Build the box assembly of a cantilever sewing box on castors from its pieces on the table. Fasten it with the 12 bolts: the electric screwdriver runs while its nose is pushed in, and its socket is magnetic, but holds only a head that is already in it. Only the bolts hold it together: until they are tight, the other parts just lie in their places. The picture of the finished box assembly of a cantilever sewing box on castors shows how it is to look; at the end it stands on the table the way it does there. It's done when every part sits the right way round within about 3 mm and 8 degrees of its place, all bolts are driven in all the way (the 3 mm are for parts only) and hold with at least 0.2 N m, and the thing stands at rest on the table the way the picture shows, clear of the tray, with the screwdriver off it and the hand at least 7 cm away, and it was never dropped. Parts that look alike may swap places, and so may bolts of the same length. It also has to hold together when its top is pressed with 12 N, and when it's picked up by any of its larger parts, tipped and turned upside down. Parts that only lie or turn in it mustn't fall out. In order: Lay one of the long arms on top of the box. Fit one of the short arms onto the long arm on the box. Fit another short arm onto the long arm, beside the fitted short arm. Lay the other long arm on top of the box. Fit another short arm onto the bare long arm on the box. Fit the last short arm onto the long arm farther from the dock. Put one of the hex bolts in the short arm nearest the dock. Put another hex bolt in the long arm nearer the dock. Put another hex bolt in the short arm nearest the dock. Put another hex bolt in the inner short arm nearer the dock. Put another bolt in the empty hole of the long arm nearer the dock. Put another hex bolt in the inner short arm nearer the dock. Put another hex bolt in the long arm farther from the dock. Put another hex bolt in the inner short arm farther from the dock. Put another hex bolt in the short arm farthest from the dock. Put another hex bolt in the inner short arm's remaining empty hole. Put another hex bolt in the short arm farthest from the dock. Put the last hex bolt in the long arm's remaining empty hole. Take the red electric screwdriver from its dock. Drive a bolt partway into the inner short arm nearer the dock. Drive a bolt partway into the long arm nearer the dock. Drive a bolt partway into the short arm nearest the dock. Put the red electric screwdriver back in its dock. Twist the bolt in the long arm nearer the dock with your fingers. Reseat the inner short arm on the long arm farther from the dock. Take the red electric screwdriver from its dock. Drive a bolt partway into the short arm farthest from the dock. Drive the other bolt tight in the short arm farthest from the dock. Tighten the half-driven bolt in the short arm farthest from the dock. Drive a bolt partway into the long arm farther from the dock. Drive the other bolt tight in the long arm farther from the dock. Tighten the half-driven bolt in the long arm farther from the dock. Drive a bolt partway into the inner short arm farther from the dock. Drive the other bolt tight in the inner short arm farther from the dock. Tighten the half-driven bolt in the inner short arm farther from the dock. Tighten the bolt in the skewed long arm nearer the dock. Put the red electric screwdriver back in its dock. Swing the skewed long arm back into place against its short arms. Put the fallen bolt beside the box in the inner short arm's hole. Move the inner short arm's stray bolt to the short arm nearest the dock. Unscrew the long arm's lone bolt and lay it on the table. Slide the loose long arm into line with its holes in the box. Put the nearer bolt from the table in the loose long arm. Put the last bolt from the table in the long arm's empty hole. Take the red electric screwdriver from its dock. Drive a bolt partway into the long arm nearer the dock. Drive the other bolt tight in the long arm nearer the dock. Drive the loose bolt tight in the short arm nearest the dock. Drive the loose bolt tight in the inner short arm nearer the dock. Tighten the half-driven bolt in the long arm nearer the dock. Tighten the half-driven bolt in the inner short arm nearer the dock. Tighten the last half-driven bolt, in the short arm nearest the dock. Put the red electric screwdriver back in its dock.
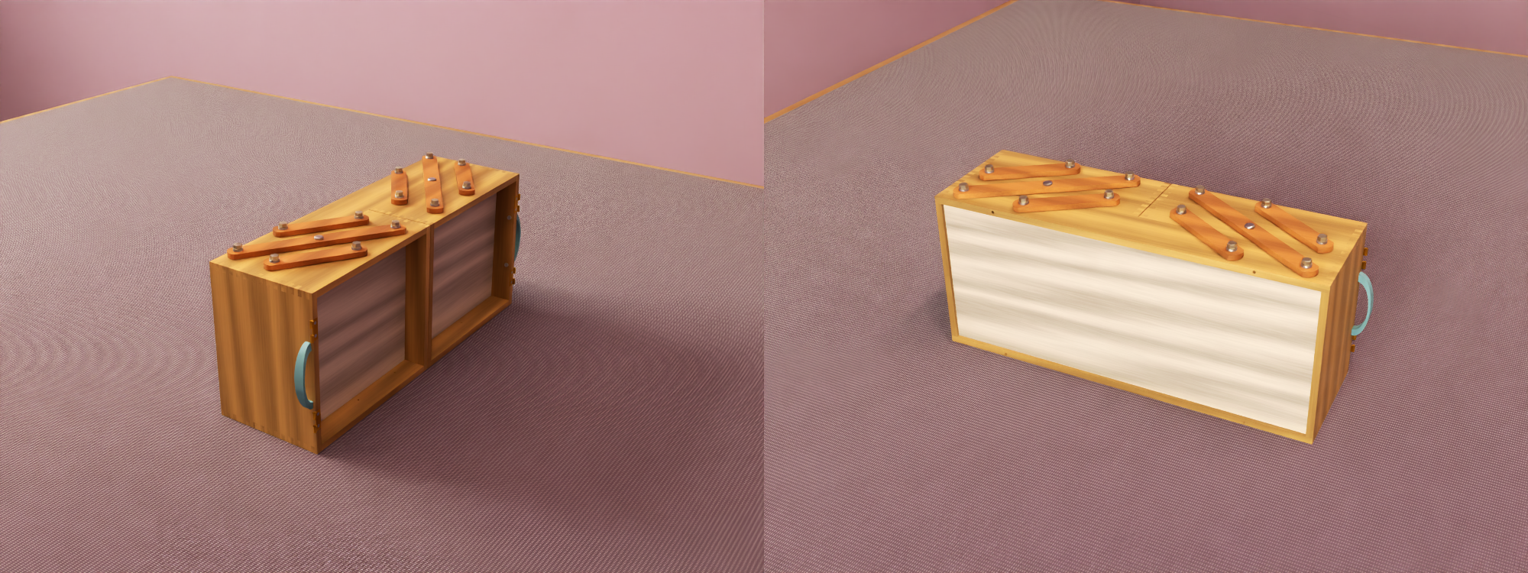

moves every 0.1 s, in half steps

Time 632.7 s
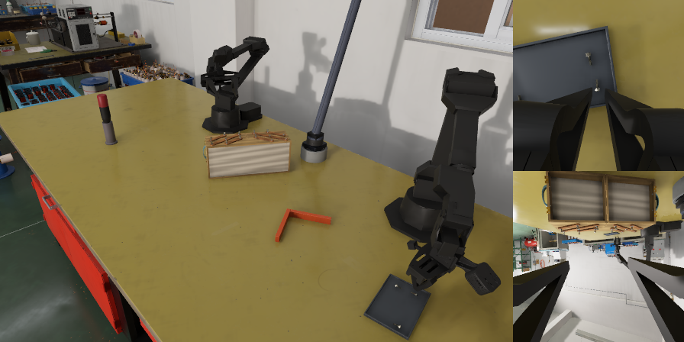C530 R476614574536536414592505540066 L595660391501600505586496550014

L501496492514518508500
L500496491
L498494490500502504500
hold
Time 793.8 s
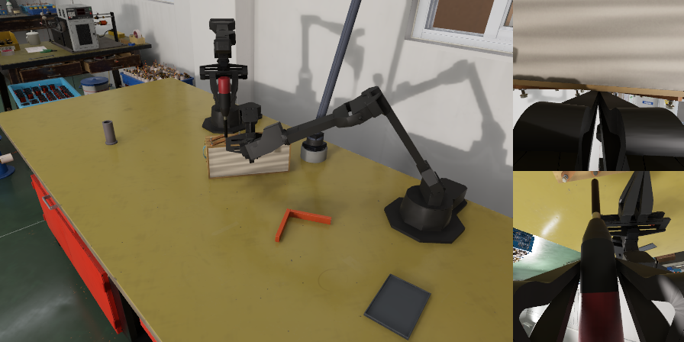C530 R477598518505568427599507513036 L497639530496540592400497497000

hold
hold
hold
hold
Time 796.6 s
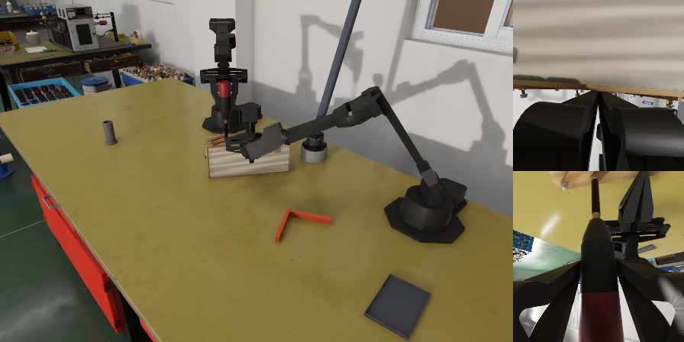C530 R477602519505568427599506513036 L497639530496540592400497497000

hold
hold
hold
R504470500492500499500
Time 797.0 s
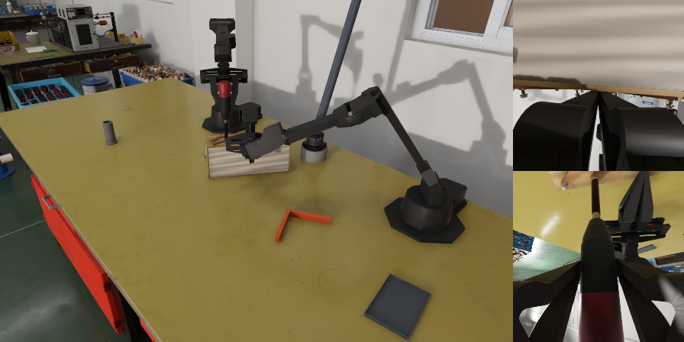C530 R477602519505568427599506513036 L497639530496540592400497497000

R504482500494500499500
R503486497
R502480495
R500474491
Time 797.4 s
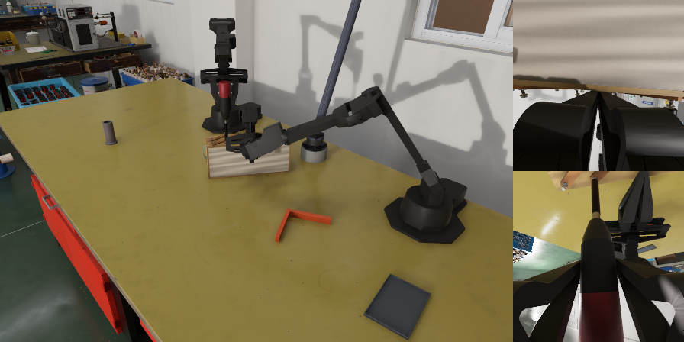C530 R477602519505568427599506513036 L497639530496540592400497497000

R500474491492500499500
hold
R502472490492500499500
hold
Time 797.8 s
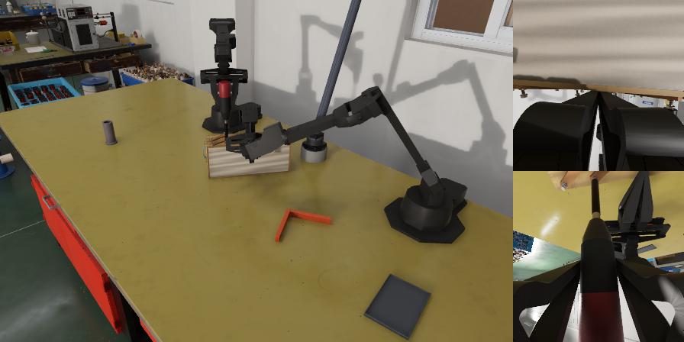C530 R477602519505568427599506513036 L497639530496540592400497497000

R503472488
hold
hold
R502472490
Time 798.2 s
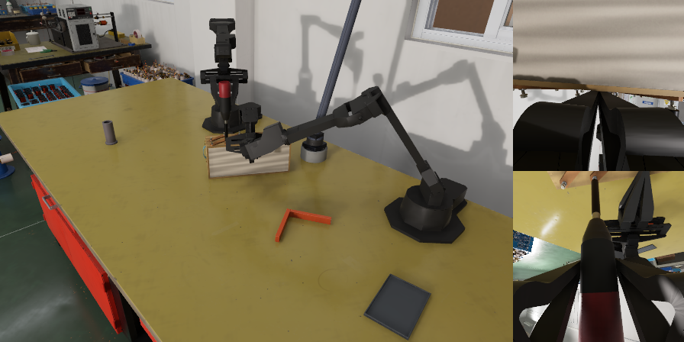C530 R477602518505568427599506513036 L497639530496540592400497497000

R502472490
R504476491
R505480494494498499500
R506482496
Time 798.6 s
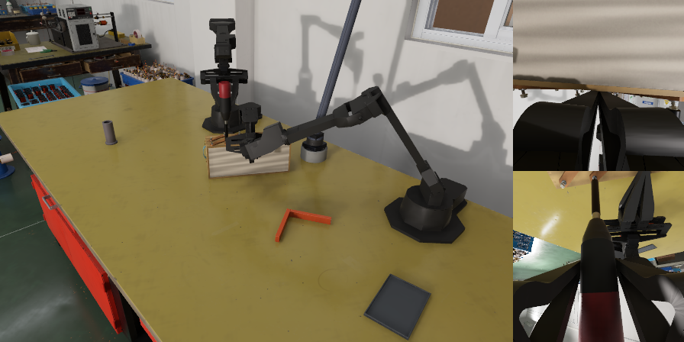C530 R477602518505568427599506513036 L497639530496540592400497497000

R506482496
hold
hold
R503482497
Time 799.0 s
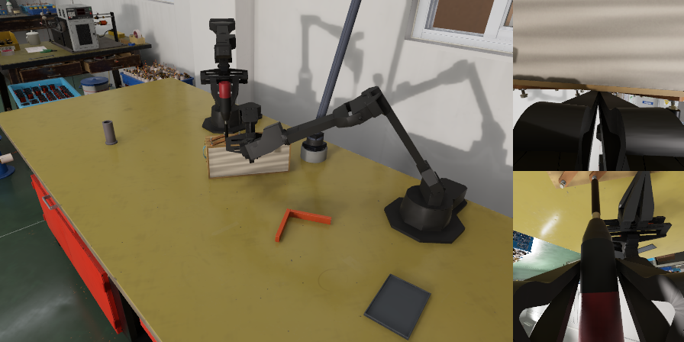C530 R477602518505568427599506513036 L497639530496540592400497497000

R497480497496500500500
R494480495496502500500
R492480494
hold
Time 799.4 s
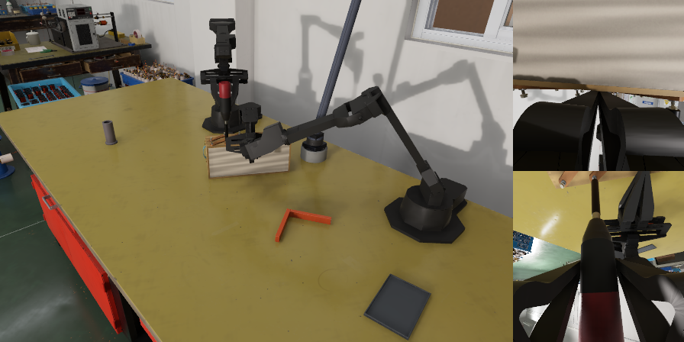C530 R477602518505568427599506513036 L497639530496540592400497497000

hold
R494480495
R500480496494500499500
R502480496
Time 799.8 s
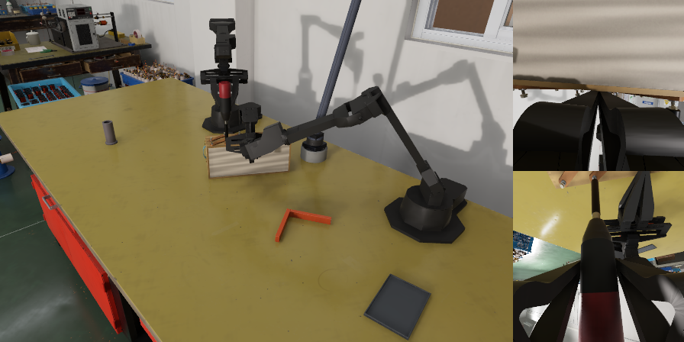C530 R477602518505568427599506513036 L497639530496540592400497497000

R503480497
hold
R502480496
hold
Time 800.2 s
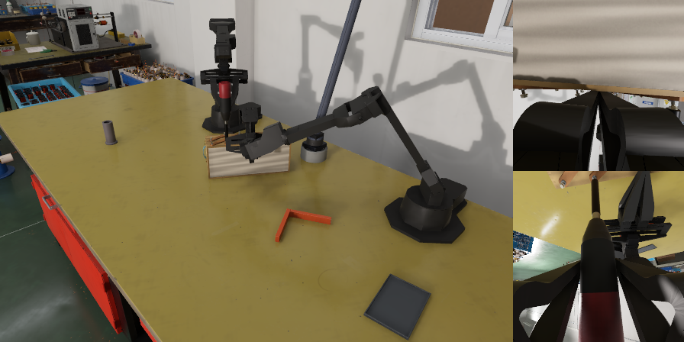C530 R477602518505568427599506513036 L497639530496540592400497497000

hold
hold
hold
hold
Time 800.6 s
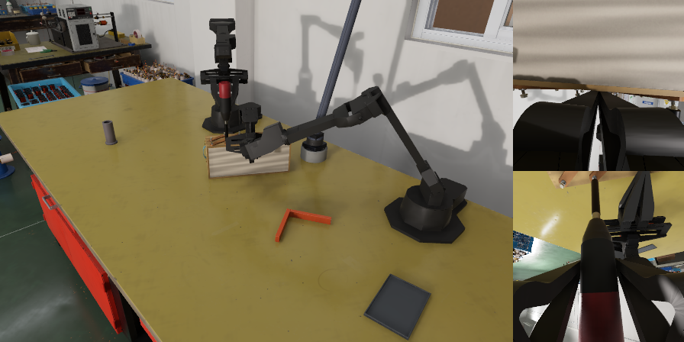C530 R477602518505568427599506513036 L497639530496540592400497497000

hold
hold
hold
hold
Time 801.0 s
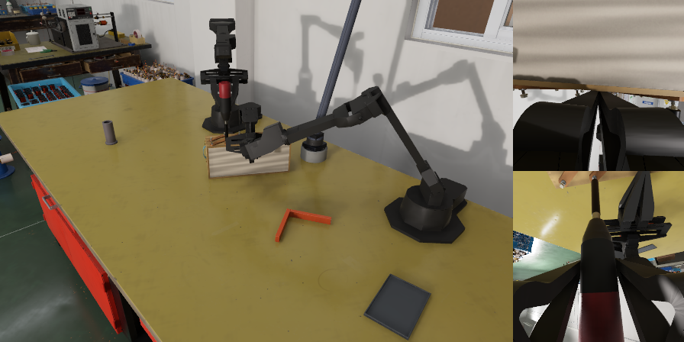C530 R477602518505568427599506513036 L497639530496540592400497497000

hold
hold
R498478499
R495476502492502499500
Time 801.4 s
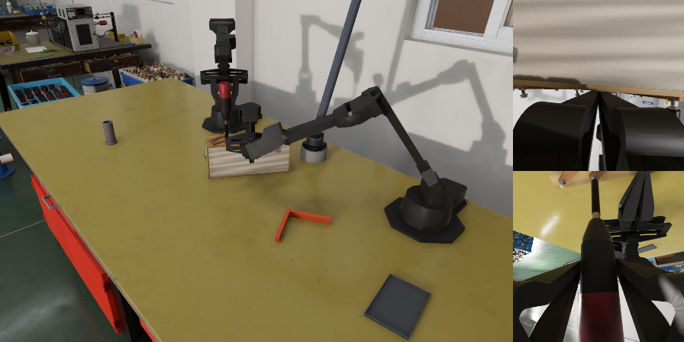C530 R477602518505568427599506513036 L497639530496540592400497497000

R491472505
hold
R490472507
R490472507
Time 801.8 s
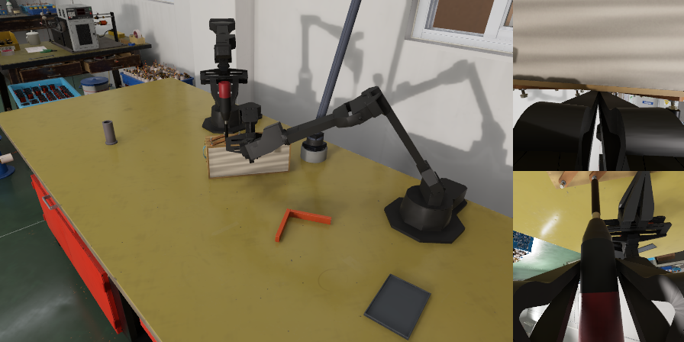C530 R477602518506567426599506513036 L497639530496540592400497497000

R489474504
R491478500494502499500
R492480499
R492482499
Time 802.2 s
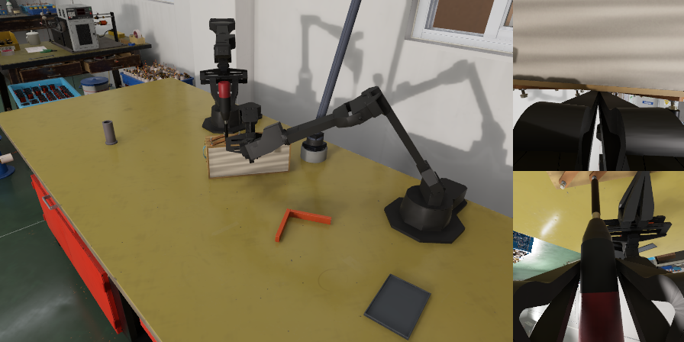C530 R477602518506567426599505512036 L497639530496540592400497497000

R494480499
R498476504493500501500
R501474507
hold
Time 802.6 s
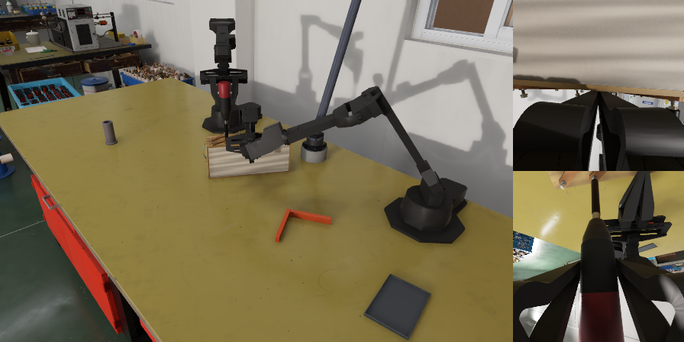C530 R477602518505567426599506512036 L497639530496540592400497497000

R503474503
R503474497494498499500
R504474495
R503474493
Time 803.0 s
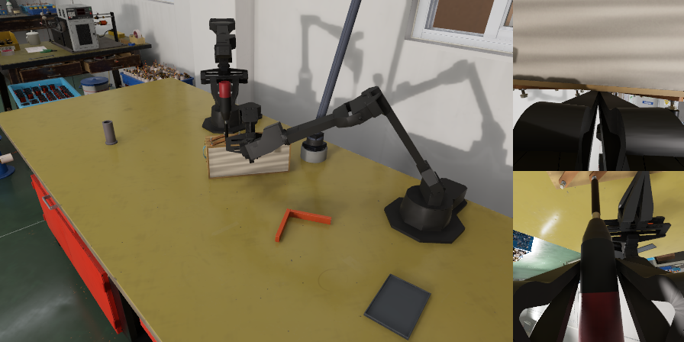C530 R477602518506567426599506513036 L497639530496540592400497497000

R499474493494500499500
R494474493494502499500
R492474494
R490474493
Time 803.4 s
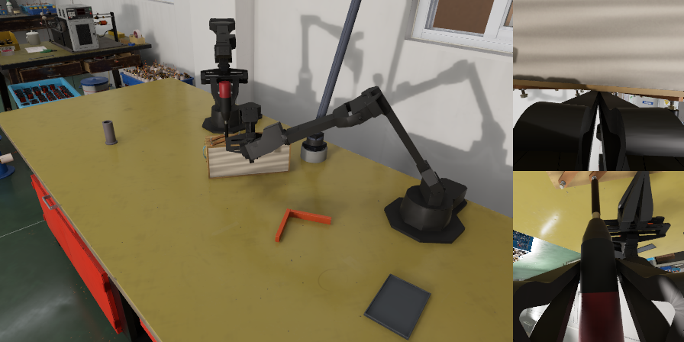C530 R477602518506567426599506513036 L497639530496540592400497497000

R491474496
R488474501
R492474503
R498472504
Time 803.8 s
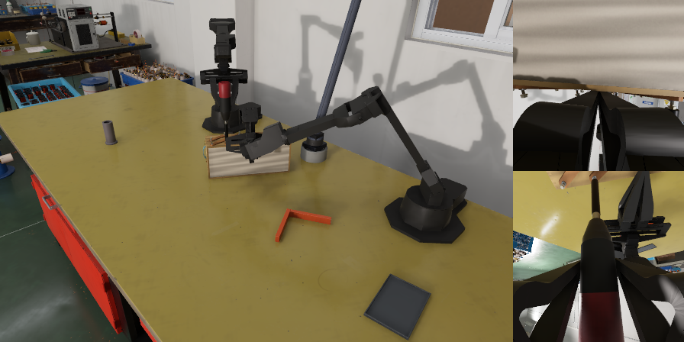C530 R477602518506567426599506513036 L497639530496540592400497497000

R501474503494500499500
R503478499
R504478495
hold
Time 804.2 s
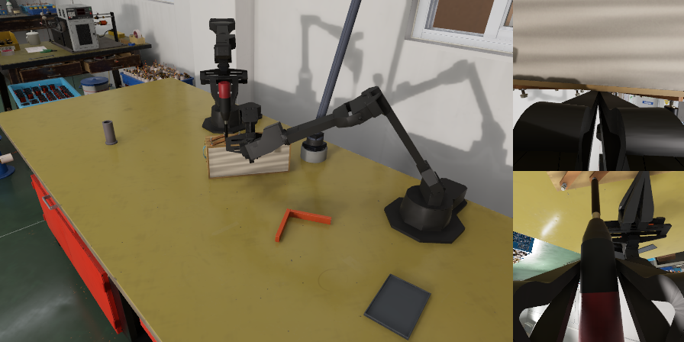C530 R477602519505568427599506512036 L497639530496540592400497497000

hold
hold
hold
hold
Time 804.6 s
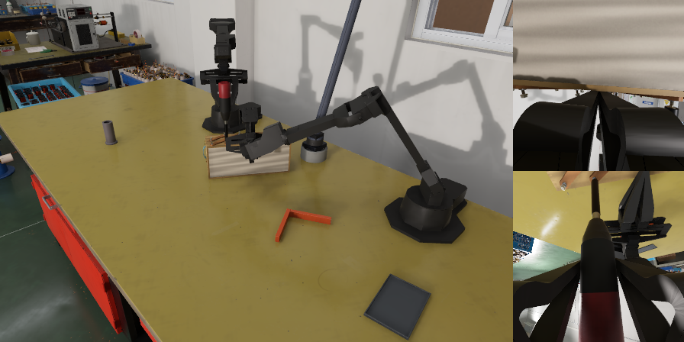C530 R477602519505568427599506512036 L497639530496540592400497497000

hold
hold
hold
hold
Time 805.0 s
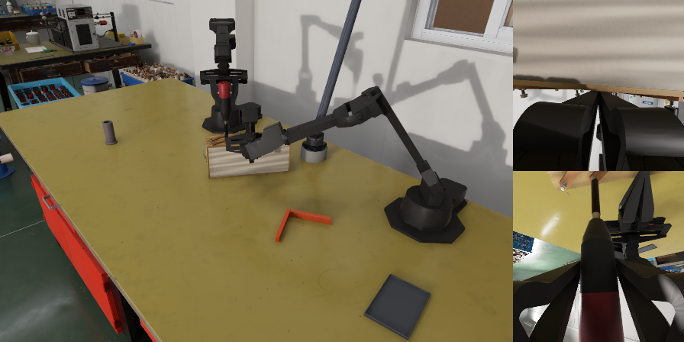C530 R477602519505568427599506512036 L497639530496540592400497497000

hold
hold
hold
hold
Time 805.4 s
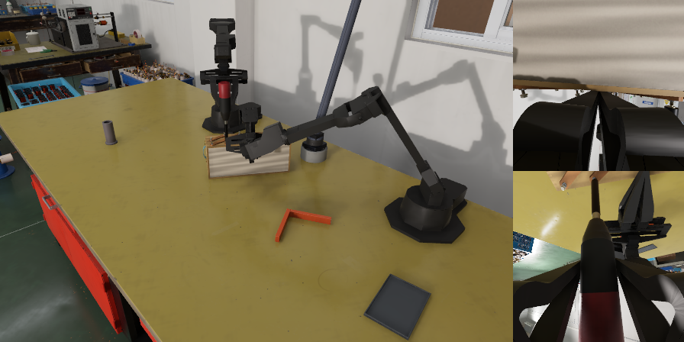C530 R477602519505568427599506512036 L497639530496540592400497497000

hold
hold
hold
hold
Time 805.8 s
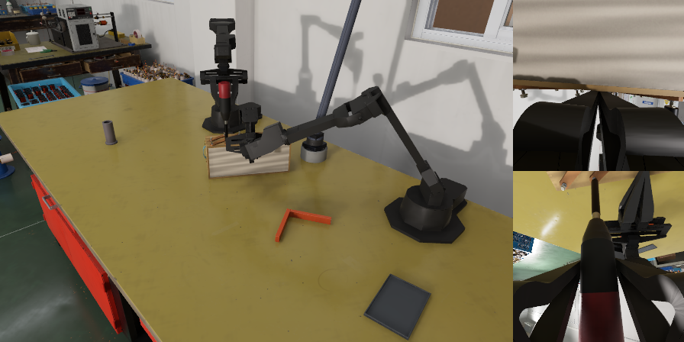C530 R477602519505568427599506512036 L497639530496540592400497497000

hold
hold
hold
hold
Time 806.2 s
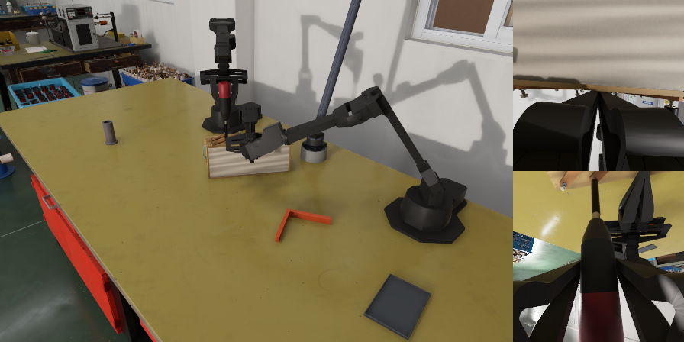C530 R477602519505568427599506512036 L497639530496540592400497497000

hold
hold
hold
hold
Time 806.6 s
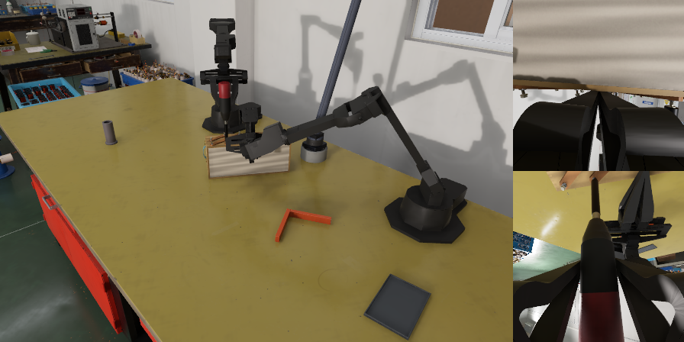C530 R477602519505568427599506512036 L497639530496540592400497497000

hold
hold
hold
hold
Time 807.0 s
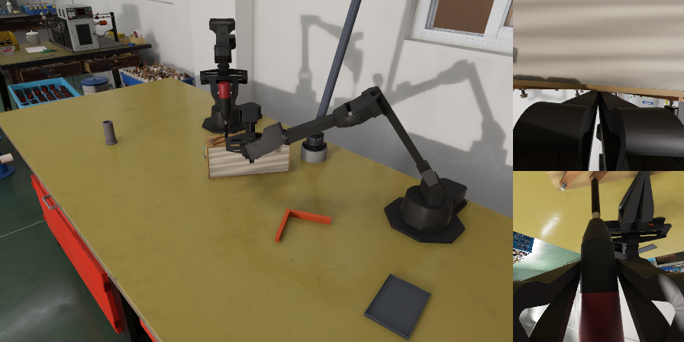C530 R477602519505568427599506512036 L497639530496540592400497497000

hold
hold
R500480496496500500500
R495484496
